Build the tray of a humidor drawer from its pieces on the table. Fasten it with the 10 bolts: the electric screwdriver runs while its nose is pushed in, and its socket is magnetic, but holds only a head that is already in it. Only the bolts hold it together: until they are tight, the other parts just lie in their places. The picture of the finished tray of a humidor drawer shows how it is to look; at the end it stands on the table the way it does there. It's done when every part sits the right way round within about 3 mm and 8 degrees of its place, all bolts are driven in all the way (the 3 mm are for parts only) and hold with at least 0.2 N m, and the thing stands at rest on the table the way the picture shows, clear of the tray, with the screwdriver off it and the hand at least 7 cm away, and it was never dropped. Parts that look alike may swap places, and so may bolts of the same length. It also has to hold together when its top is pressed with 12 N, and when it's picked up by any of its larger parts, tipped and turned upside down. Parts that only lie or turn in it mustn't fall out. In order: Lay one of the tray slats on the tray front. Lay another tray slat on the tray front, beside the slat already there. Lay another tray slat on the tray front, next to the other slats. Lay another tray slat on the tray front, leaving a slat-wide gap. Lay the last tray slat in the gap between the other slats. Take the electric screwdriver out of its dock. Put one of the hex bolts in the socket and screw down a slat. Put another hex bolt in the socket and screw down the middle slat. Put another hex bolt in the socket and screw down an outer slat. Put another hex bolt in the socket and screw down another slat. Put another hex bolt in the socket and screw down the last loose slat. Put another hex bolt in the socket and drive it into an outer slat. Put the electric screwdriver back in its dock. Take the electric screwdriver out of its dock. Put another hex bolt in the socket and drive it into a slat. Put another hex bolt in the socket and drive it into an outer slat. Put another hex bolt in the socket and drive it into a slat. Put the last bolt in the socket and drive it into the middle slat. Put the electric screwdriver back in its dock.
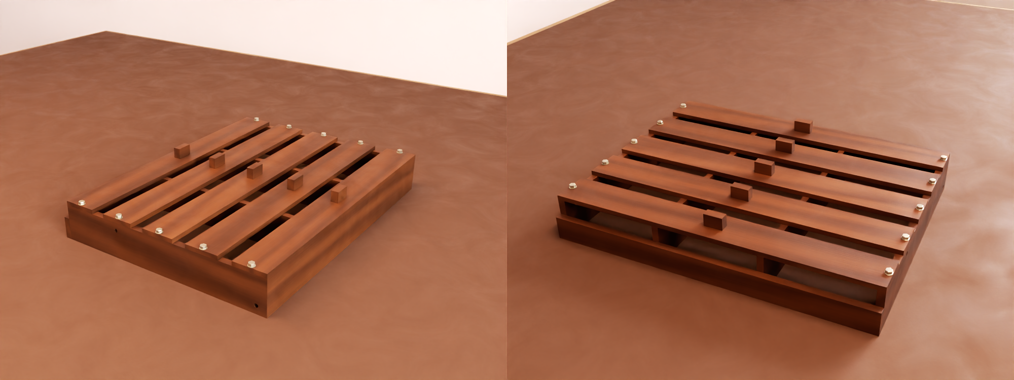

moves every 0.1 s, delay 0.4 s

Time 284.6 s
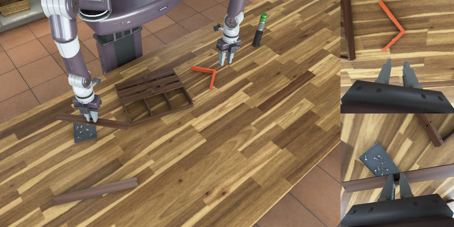C551 R423732435499600500599501486017e422605441 L566719509500600500592500539032e560592513

R544498516501490499500
R545498514501490499500
R545499514500490498500
R546499516500490498500
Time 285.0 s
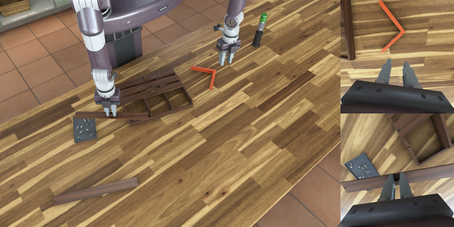C551 R442732443500600500600500501017e438605450 L566719509500600500592500539032e560592513

R545499516501491499500
R545499515501490499500
R545499514501490499500
R543498514501491499500
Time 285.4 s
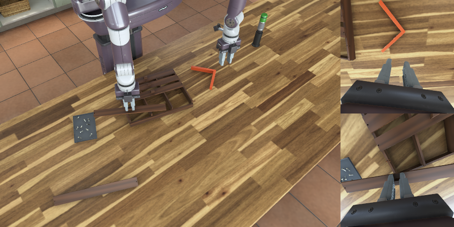C551 R461732450499600499599501516017e455605456 L566719509500600500592500539032e560592513

R539498514500491499500
R531498511500493498500
R522498506501496498500
R512498502501498499500
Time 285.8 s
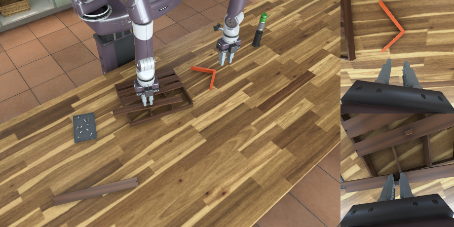C551 R479732457499600500595501530017e472605462 L566719509500600500592500539032e560592513

hold
hold
hold
hold
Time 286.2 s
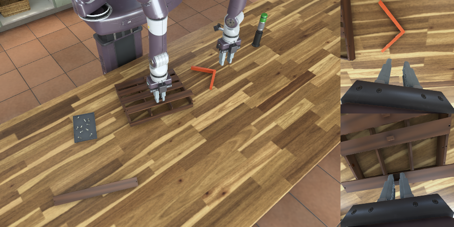C551 R491731461500600500592500538017e482605466 L566719509500600500592500539032e560592513

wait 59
R499502501
R499506501
R498512501
R497517501
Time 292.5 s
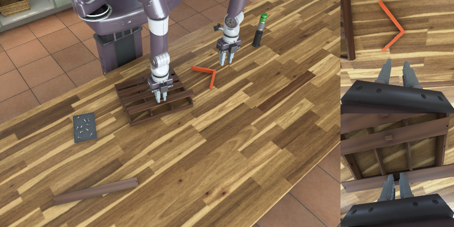C551 R491731461500600500592499539017e482605466 L566719509500600500592500539032e560592513

R497518500
R498516501
R498511501500499500500
R499507501
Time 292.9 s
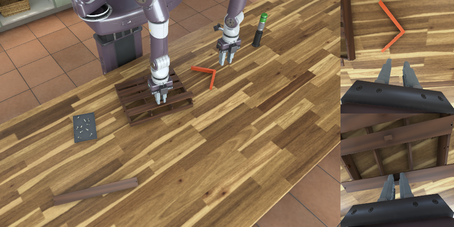C551 R491735461500600501592500539017e483608466 L566719509500600500592500539032e560592513

R499504500
R499502500
hold
R499502500
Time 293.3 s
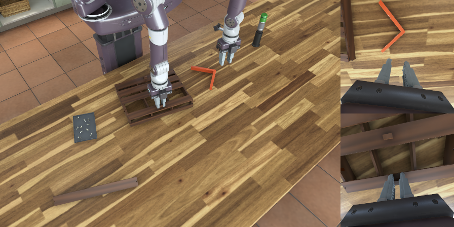C551 R491742462500600501592500539017e482615466 L566719509500600500592500539032e560592513

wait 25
R498501501
R498499502
hold
R498500501
R498501501
